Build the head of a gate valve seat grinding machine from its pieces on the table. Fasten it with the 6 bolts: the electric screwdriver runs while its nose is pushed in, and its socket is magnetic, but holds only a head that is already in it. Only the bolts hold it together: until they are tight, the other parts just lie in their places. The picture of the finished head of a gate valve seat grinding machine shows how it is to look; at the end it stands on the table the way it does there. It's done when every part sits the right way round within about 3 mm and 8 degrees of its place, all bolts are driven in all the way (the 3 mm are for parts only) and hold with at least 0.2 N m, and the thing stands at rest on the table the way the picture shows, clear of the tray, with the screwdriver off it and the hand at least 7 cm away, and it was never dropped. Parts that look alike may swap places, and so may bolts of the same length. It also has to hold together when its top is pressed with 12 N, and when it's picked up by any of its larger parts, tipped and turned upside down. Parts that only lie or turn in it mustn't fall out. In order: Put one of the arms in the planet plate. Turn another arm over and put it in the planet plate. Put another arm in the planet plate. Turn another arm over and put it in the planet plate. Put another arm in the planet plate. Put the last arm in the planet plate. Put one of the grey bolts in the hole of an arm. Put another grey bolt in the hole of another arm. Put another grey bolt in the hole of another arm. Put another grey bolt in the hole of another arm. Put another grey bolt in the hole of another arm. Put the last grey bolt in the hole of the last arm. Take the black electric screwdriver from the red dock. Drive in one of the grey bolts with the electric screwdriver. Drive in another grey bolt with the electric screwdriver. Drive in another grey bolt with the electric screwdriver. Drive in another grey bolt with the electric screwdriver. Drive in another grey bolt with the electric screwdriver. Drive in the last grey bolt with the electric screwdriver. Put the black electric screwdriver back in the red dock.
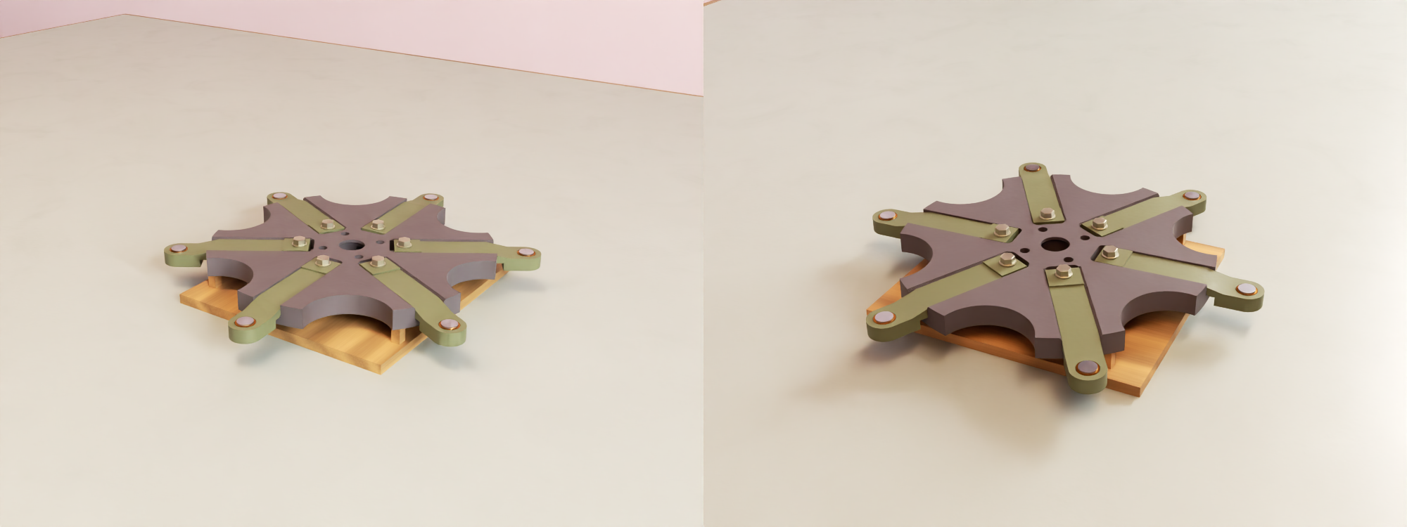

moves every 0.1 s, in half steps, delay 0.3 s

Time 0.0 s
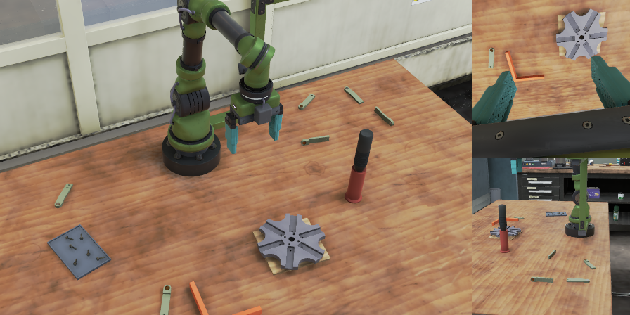C542 R516734519500600500589500546094e482689587

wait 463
R492504502500502500500
R480512505
R462522510500506500500
R443532514500510500500
R430538519500510500500
R421542522500512500500
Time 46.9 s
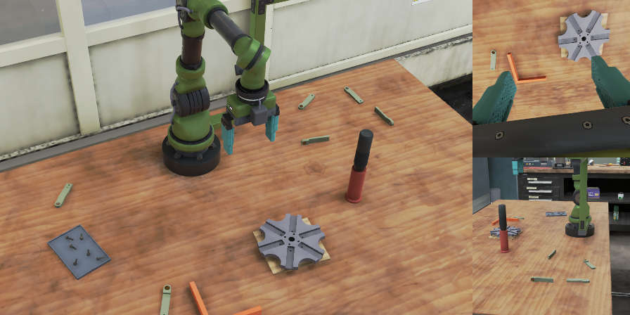C542 R512737520500600500590500544094e480688590

R417546524500514500500
R414548524500514500500
R414548524501512502500
R415546525501512502500
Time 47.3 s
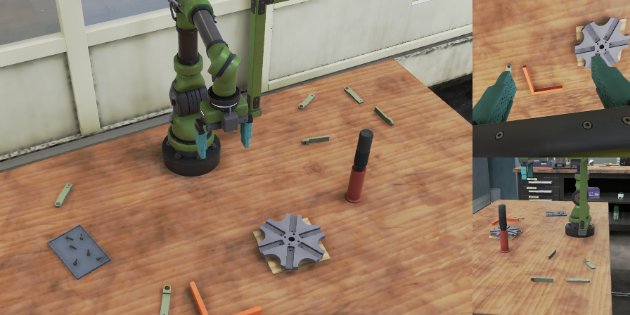C542 R496746525501600499593500536094e474688599

R415546525500512500500
R415548525500514500500
R416548523501514502500
R416548523501512502500
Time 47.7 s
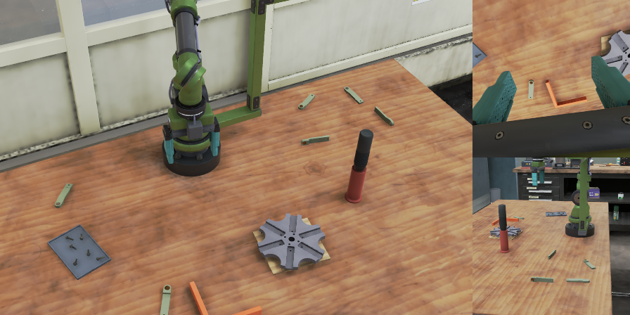C542 R477756530501600500596499527094e471688607

R416548523500512500500
R414546524500514500500
R414546524499514503500
R414548524499512503500
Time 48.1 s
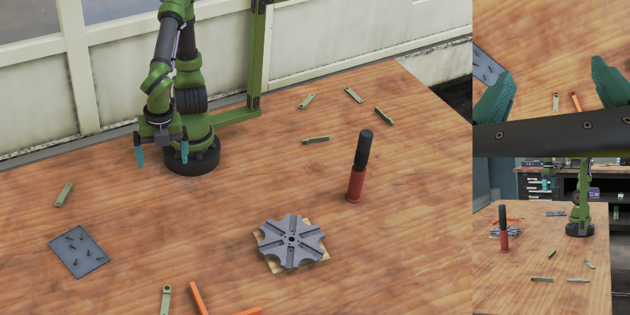C542 R459767535501600500598499517094e471688609

R415548525500512500500
R414548524500514500460
R416548523501514502460
R413548522501512502460
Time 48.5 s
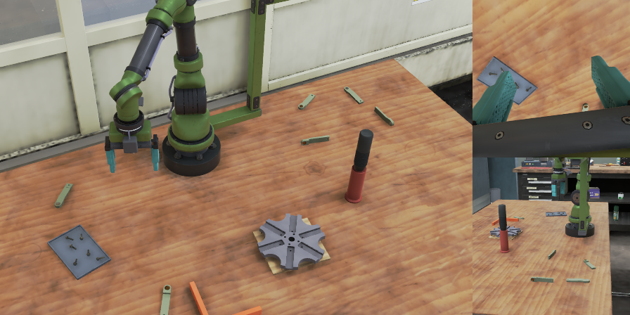C542 R440778540501600499600499508094e471688604

R413548522499512503500
R415548521498514501460
R415548521500514500473
R414548524501512502500
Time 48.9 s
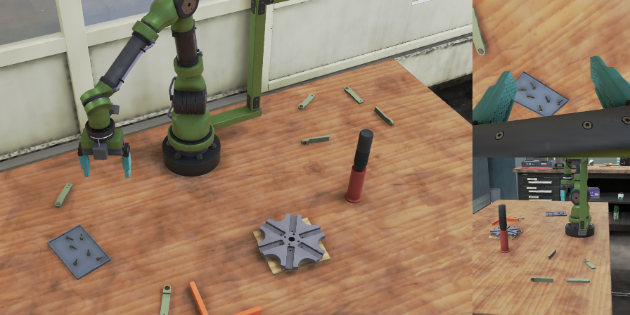C542 R420789546500600500600500496070e470689589

R417548524499512503500
R419546523498512501500
R430542519500510500500
R448536514500508500500
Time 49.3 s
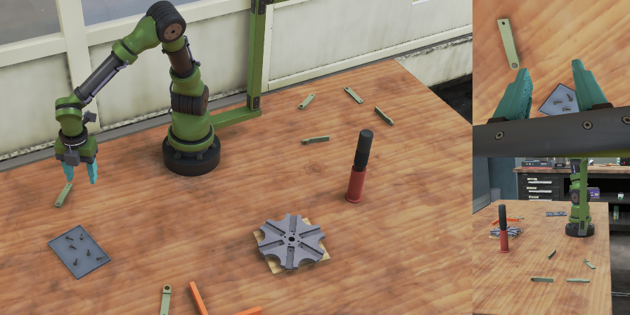C542 R404799550500600500599500488050e462694571

R469528506498506501500e474524471
R486522503
R497514499
R499506498501500502500
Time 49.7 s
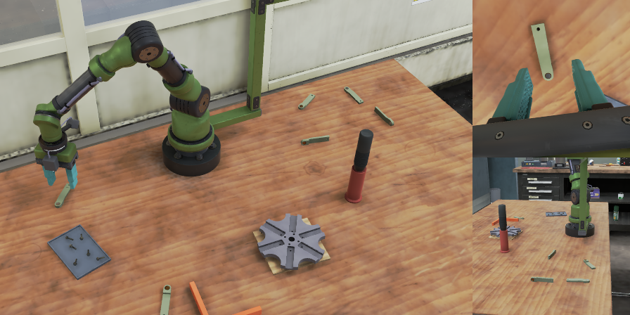C542 R392807554501600499598499481050e452701563

hold
hold
hold
hold
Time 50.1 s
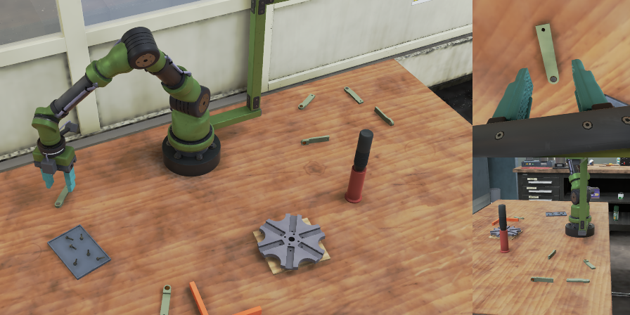C542 R391808554500600500598500481050e451702561

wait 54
R500500500500500500479
R499506494
R496516484
R491524473
R490530467
R492530474
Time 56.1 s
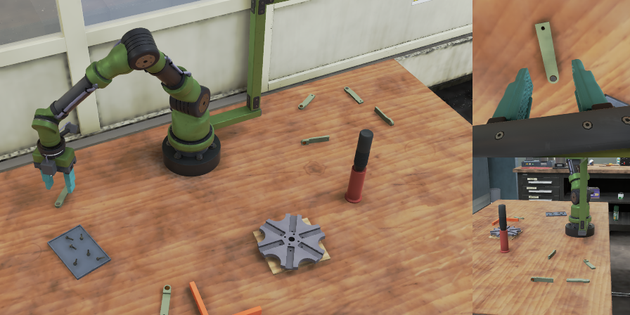C542 R391811551500600500598500481032e451703560

R496526484
R499520494e495516482
R499518498
R500512500
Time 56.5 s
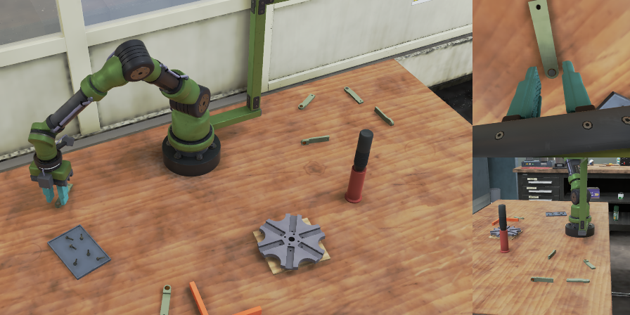C542 R389817547500600500598500481029e447708555

hold
hold
R500500500500500500471
hold
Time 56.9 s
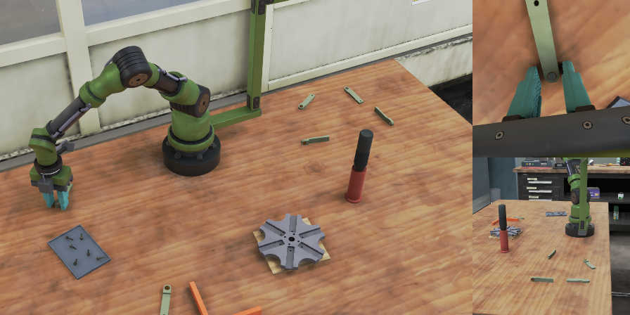C542 R389819546500600500598500481029e447710553

hold
hold
hold
hold
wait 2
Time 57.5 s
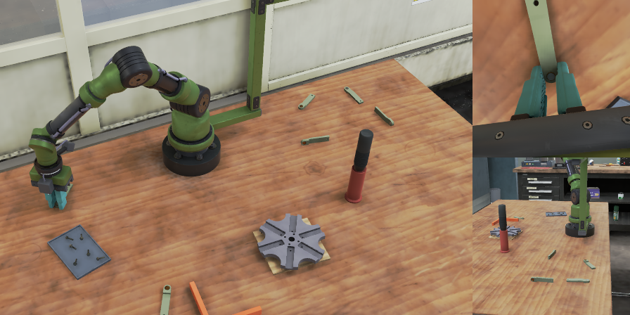C542 R389819546500600500598500481017e447710553

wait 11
R500492500
R501480502
R511470498500502500500
R521466493500506500500
R539466487500510500500
R559470482502514499500
R575472478502516499500e566474511
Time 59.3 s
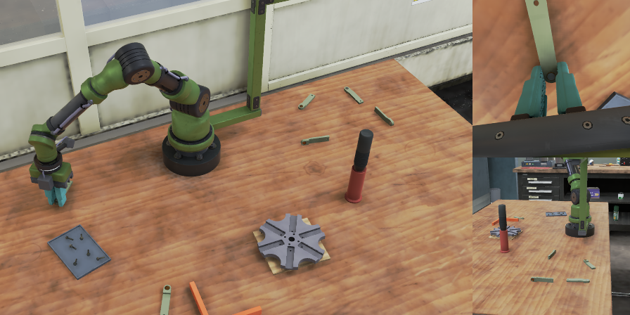C542 R391814546500600500598500480017e451706555

R584472473499518498500
R588474473499518498500
R588478473502520499500
R590482472502520499500
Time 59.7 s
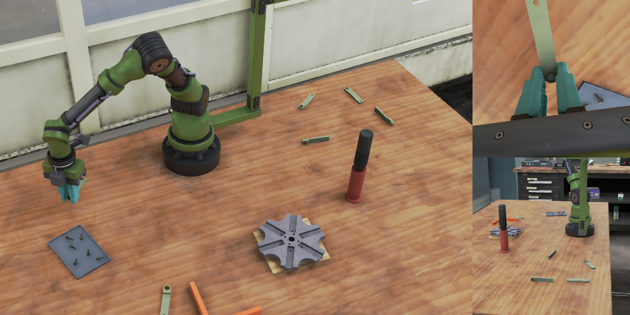C542 R407807541500600499595500468017e464700559

R589486470500520500500
R590490472500518500500
R590492472499518498500
R591492473499520498500e544494525
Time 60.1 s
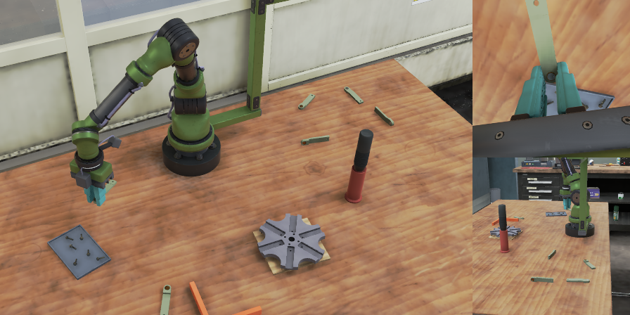C542 R424803536500600500590500456017e477695566

R592494472502520499500
R592498472502520499500
R591500471500520500500
R591500471499520498500
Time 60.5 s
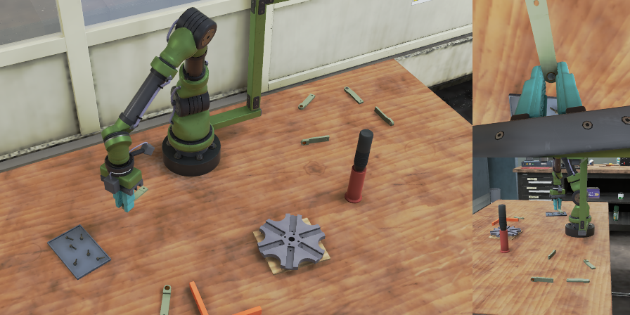C542 R443801530500600499583500444017e487694572

R592500471499518498500
R591500471499518498500
R592502472500520500500
R592504472500520500500
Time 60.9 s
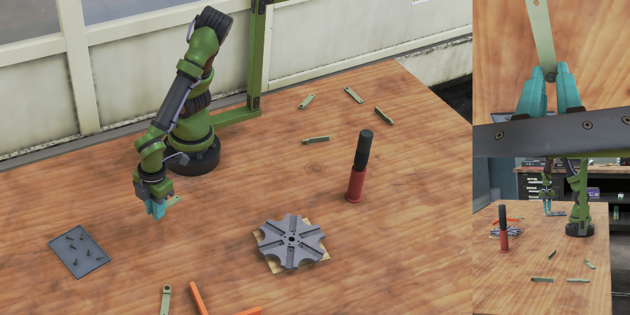C542 R463801524500600500573500432017e496695575

R591504473499518498500
R590504472499518498500
R590506472500520500500
R592506471500520500500
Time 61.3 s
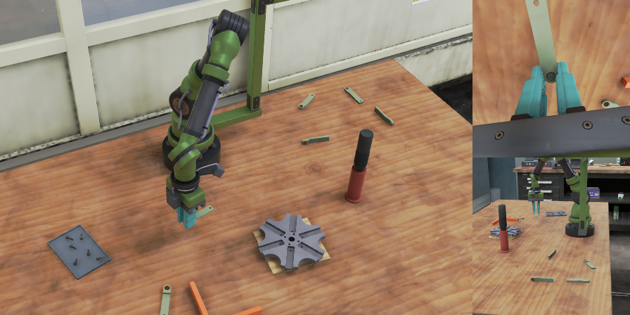C542 R483802517500600500563500422017e506698576

R590508472499518498500
R582508474501516497500
R572508477501516497500
R556510482500512500500e536530495
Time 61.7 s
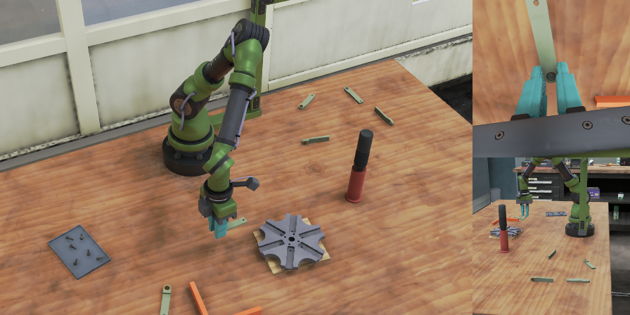C542 R502803511499600500551500414017e518705575

R540514486500508500500
R523516492
R508518498499502498500
R500514500
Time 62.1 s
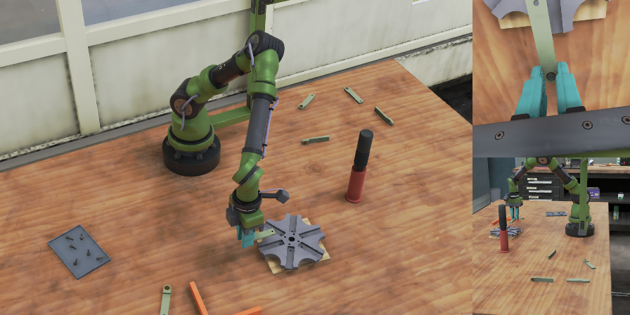C542 R518806506500600501541501409017e525711574

hold
hold
hold
hold
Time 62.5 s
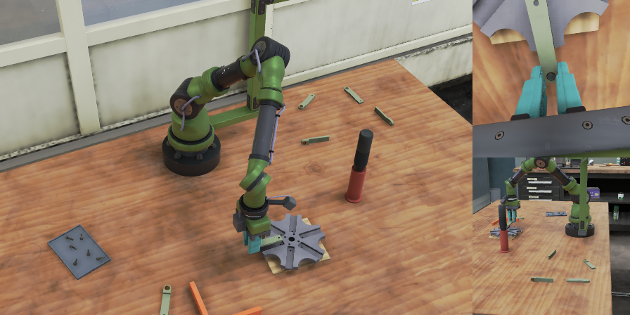C542 R519809506501600500540500408017e526712573

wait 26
R500500500
R500504500
R502508499
R502510499
R502510499
R499510498500498500500
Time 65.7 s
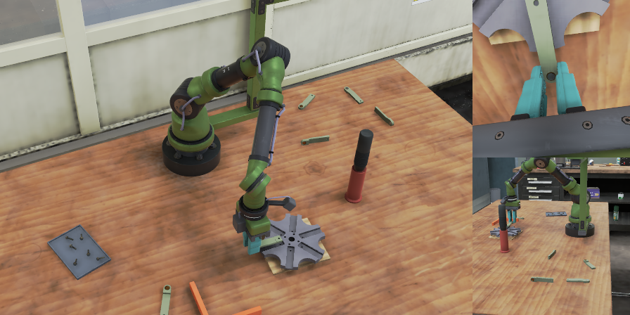C542 R519810506500600500540500409017e526713573

R499508498
R500506500
R499504503
R499504503
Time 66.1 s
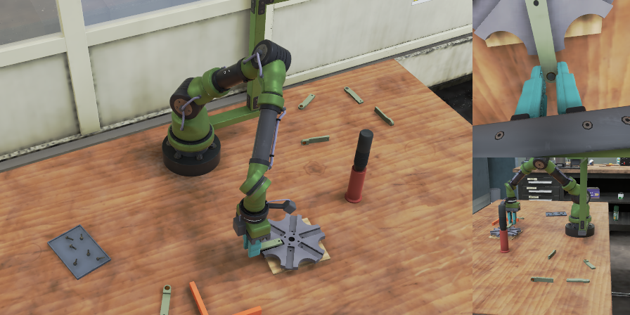C542 R519812506500600500541500409017e527714572

hold
R500504500501500497500
R500504500
R502504499502500496500
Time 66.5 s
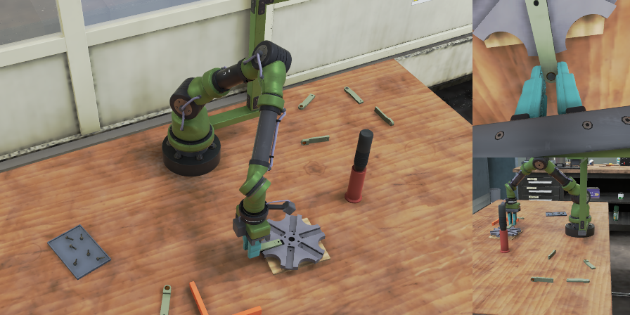C542 R519813506500600500541500409017e527714572

R503506501502500496500
R504506502502500496500
R506506503501500497500
R505506501501500497500
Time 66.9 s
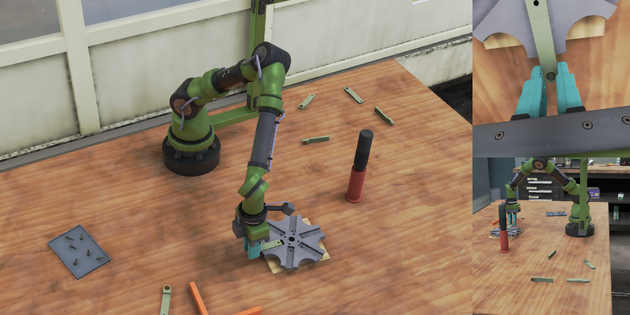C542 R519814506503600502541500409017e526714570

R504506502501500497500
hold
hold
hold
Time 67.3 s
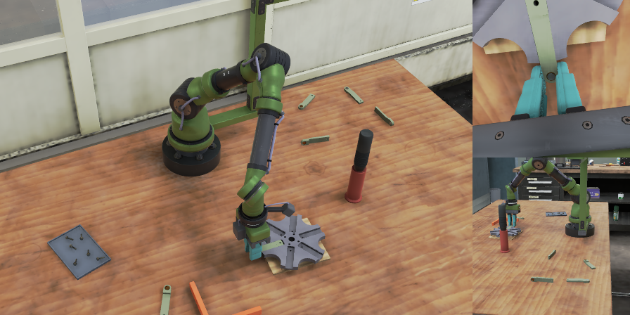C542 R520815507506600502541500409017e526714569

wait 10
R500502500500500500514
R500502500500500500512
hold
hold
hold
hold
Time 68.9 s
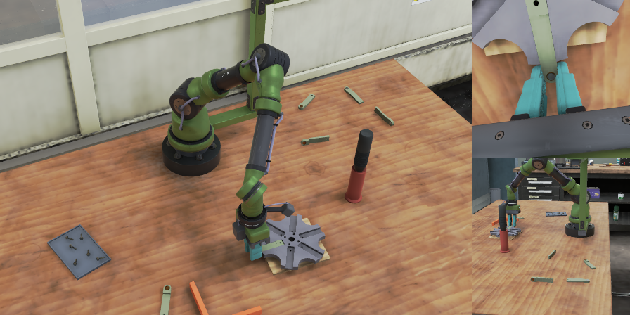C542 R520815507506600503541500409017e526714569

hold
hold
hold
hold
hold
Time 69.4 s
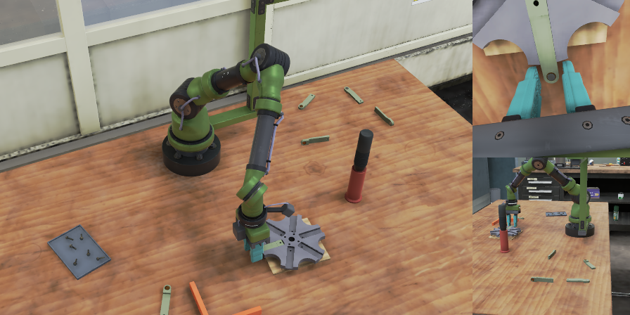C542 R520815507506600502541500409029e526714569

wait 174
R500498500
R500488500
R497478499
R494468497498496501500
R489462493497490502500
R474464483494482501500
R457468474491472501500
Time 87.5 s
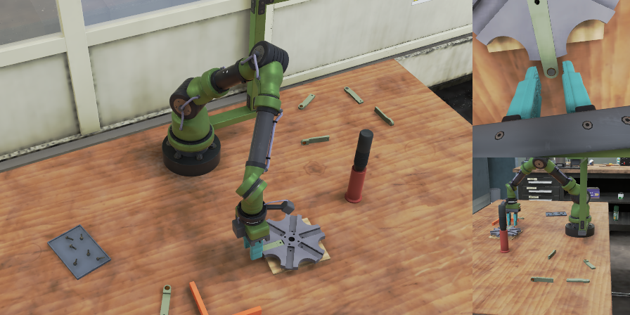C542 R519811506505600502542500409029e524712571

R442474467488462502500
R429480460484456504500
R421486455483452507500e460486479
R420490453483450507500
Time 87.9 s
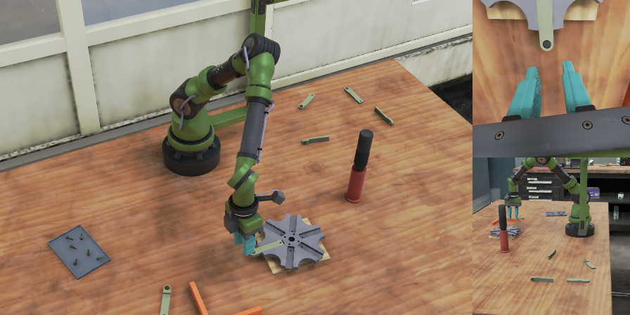C542 R511804501504600496559494420029e518707570

R420494453484450509500
R419498454484450512521
R418502453484450512500
R420504453484452512500
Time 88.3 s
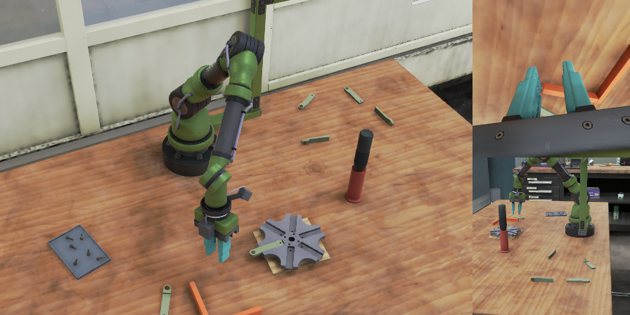C542 R494802491503599485584490447029e508704564

R427508457485456513500
R437512462487462514500
R452514472490472510500
R467514479492480507500
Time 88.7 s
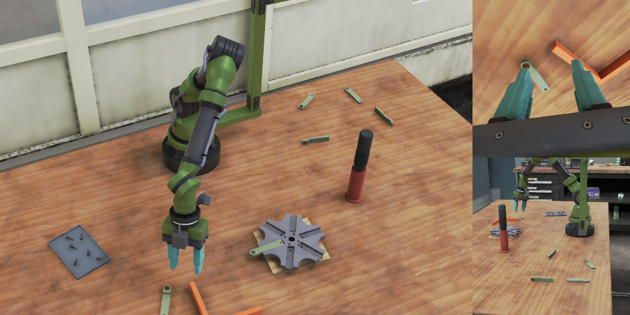C542 R477803482501597474598494481050e498704557

R482514489498488504500
R493516495
R499512498
R502504499498500501500
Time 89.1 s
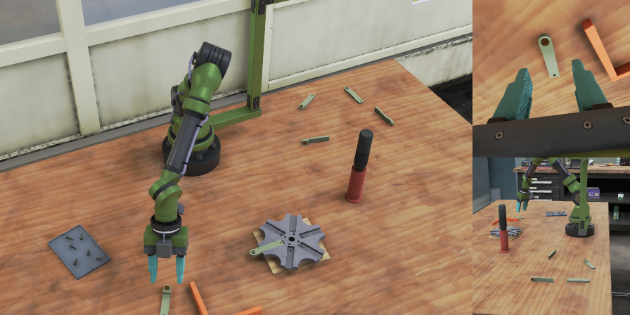C542 R469806477500595469600499498050e492705553

hold
hold
hold
hold
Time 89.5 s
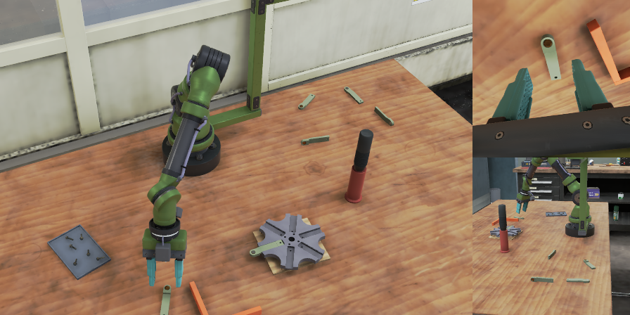C542 R469807477499595468600500498050e492706552

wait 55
R500502500500500500479
R500508500495500499500
R500516500488500500500e494496501
R500526500482500501500
R500532500478500501500
R497530499482500501500
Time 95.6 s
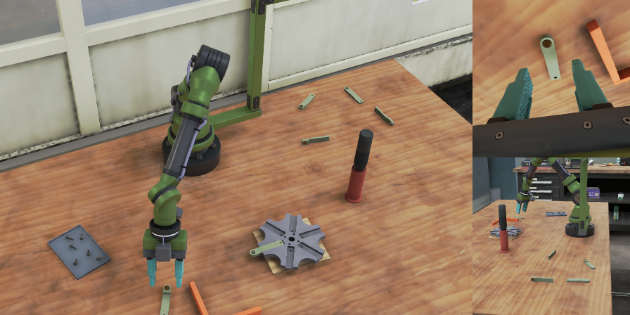C542 R469809476500594465600499498050e491705552

R497522499488500500500
R500520500
R500518500
R500512500
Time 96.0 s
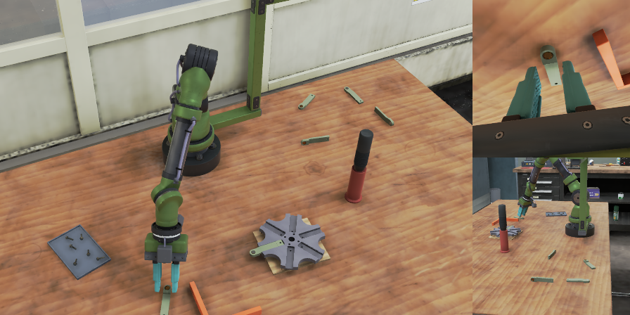C542 R469815476499588453600500498029e482705551

hold
hold
R500500500500500500485
hold
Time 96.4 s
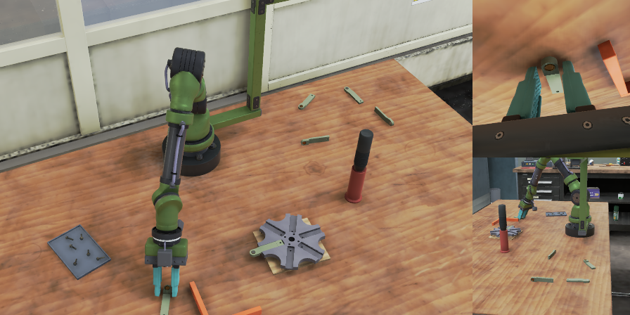C542 R468817476499588453600500498029e479705550

hold
hold
hold
hold
hold
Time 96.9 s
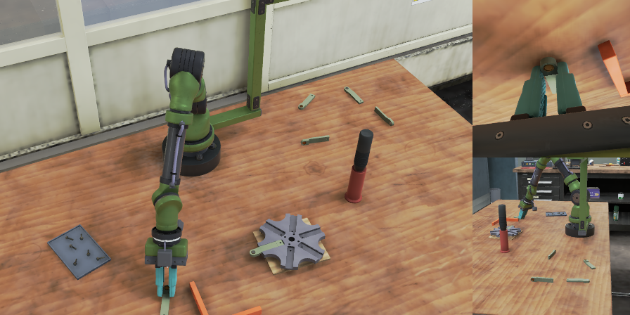C542 R468818476499588453600500499017e479705550

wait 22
R500490500
R500478500
R504464502504500500500
R507456505508500498500
R513452515516502496500
R519450529527504491500
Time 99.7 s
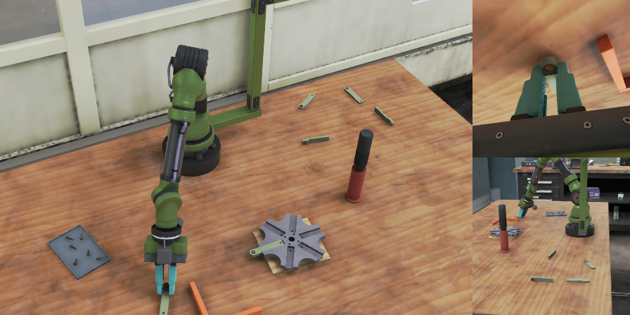C542 R469813477500589454600500498017e483704552

R526446541540504489500
R532440551550506487500
R537442564556506489500
R543450570559508487500
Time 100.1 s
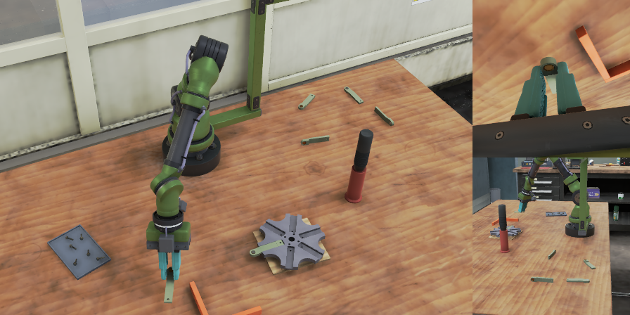C542 R473802482505596472600494496017e492702558

R547464574559508487500
R550476580559506487500
R553488585560506489500
R554496587560506489500e513524474
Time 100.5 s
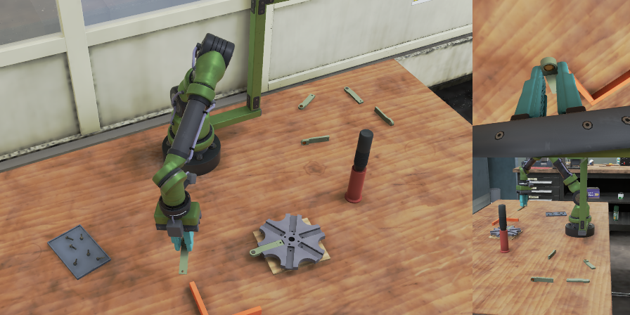C542 R481791497513598512598489486017e494703557

R557504587559506490500
R558510585559504490500
R555516584557504491500
R551520581555504491500
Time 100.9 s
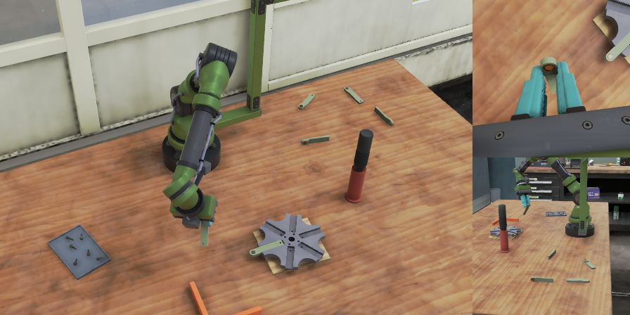C542 R493790515521583551597490477017e497707553

R547524574552502493500
R542526566547502494500
R532524548539502496500
R521524529529502497500
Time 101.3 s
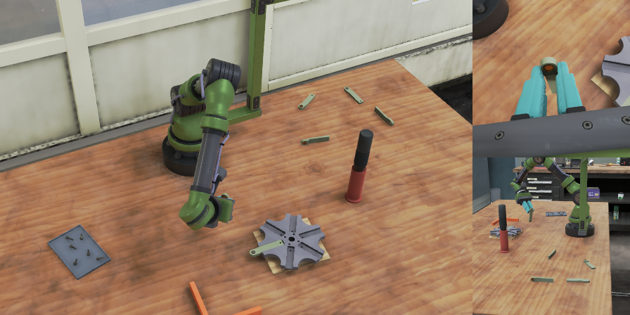C542 R504794532526555579596495471017e499713546

R508524502517500497500
R495526475
R488522459500500500500
R486516455496500500500
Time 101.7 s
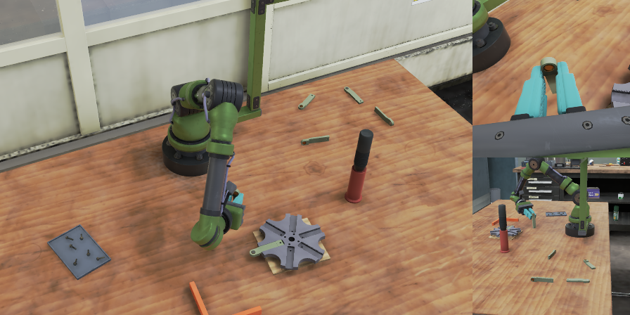C542 R509799539528535589595500470017e500722540

R486514455490500503500
R485514453482500505500
R485516453471500510500e521498509
R483522454457500513500
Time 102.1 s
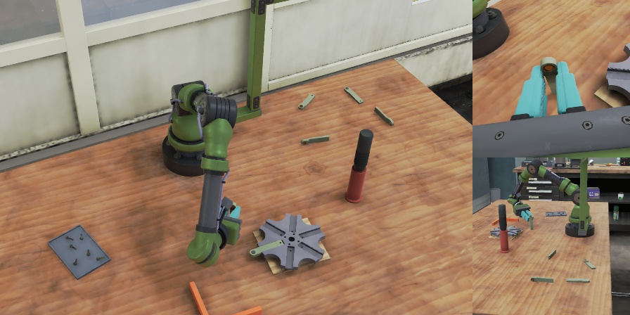C542 R506803529528538588595500470017e496728534

R485526458445500517500
R487526461440500520500
R489528465436500521500
R489530469436500521500
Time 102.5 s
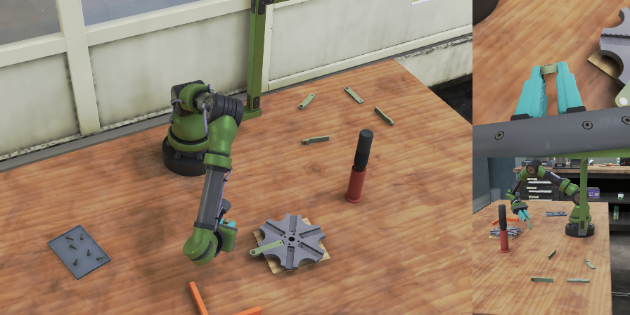C542 R503807520524564573595499470018e502725539

R492530474438500520500
R495528480439500519500
R496524484449500515500
R496520489460500514500e530486548
